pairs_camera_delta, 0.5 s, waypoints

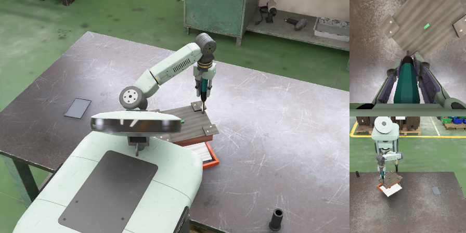R 128 -108 1755, 3 73 69, -92 -25 30, 27. Base. Camera 1448, -1 -73 -69

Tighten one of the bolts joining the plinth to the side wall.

position x=+2 y=+1 z=+1 rotation rx=-0.8 ry=-44.7 rz=-42.3 grip=-27 | base forward=+0 left=+0 turn_left=+0.0
